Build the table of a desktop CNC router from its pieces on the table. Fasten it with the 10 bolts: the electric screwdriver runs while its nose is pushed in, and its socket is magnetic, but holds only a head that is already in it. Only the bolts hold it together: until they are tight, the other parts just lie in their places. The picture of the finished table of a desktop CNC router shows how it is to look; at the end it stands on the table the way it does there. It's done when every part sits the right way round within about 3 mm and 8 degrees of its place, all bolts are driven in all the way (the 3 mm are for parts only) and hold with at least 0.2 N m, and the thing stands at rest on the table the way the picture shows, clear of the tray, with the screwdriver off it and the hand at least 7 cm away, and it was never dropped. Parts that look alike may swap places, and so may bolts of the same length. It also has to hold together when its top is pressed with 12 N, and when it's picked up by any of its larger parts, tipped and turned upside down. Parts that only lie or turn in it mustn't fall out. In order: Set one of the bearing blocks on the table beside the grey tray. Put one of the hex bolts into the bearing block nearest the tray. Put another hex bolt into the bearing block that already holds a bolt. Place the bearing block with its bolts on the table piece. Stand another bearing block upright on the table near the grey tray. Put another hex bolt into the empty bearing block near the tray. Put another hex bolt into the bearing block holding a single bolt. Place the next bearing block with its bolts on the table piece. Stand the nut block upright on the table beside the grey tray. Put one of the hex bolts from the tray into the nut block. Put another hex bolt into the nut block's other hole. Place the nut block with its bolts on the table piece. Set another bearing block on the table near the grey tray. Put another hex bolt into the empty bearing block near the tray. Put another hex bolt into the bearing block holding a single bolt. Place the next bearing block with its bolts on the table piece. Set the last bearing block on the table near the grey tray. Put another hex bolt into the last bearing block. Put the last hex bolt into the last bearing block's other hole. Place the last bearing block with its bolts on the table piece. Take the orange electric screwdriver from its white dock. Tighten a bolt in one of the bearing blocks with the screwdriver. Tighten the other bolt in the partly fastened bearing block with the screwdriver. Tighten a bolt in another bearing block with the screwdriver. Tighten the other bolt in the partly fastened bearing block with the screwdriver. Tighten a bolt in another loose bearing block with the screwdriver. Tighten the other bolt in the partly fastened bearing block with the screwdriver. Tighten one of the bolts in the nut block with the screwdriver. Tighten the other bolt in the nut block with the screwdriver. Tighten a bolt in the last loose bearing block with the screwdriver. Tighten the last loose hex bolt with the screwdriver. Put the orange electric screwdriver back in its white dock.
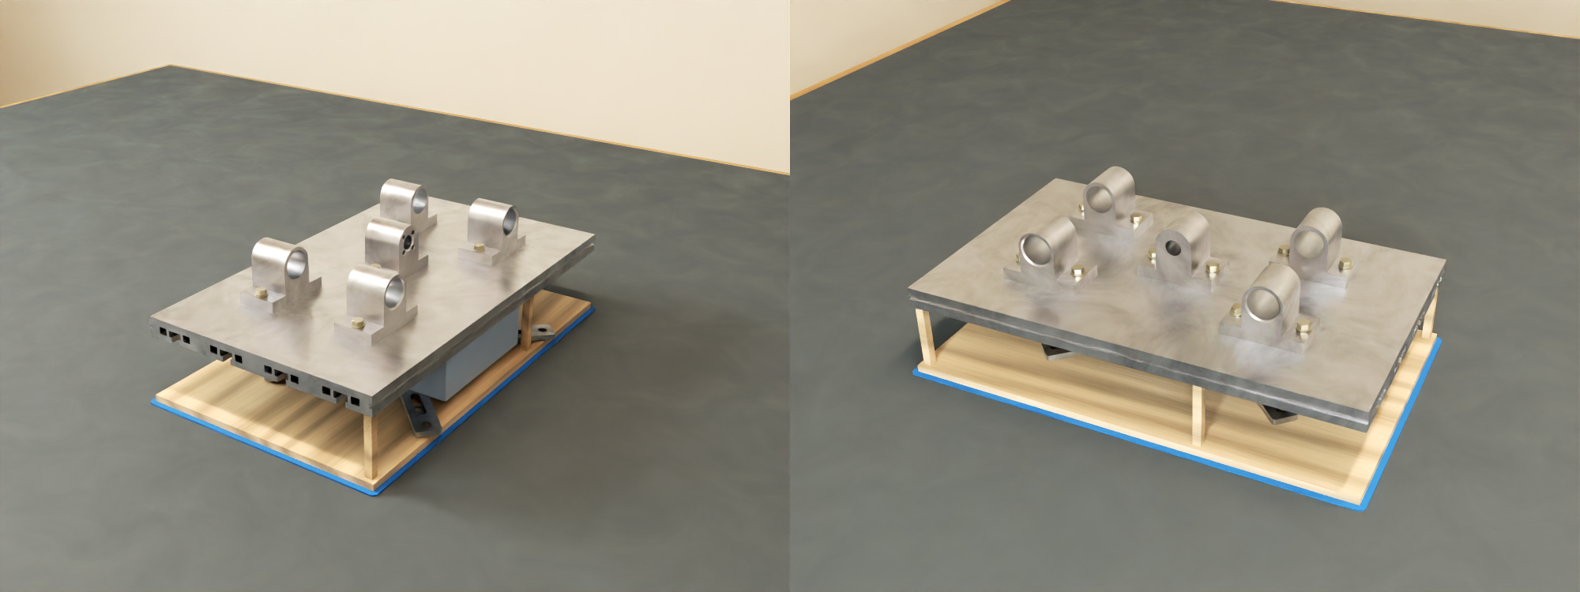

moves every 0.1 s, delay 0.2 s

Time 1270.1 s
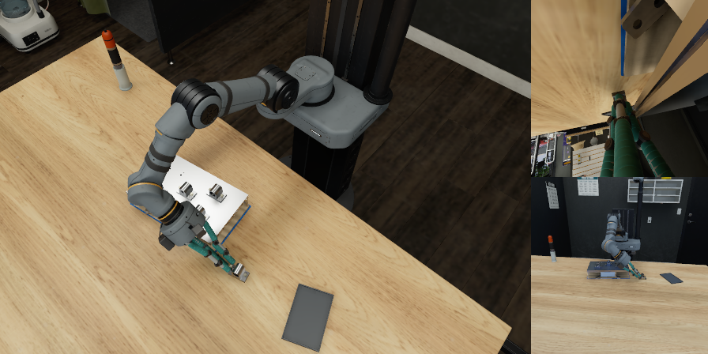C556 R473761361560572466510535593012e461671418

hold
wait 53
R500502500
R500504500
R500506500
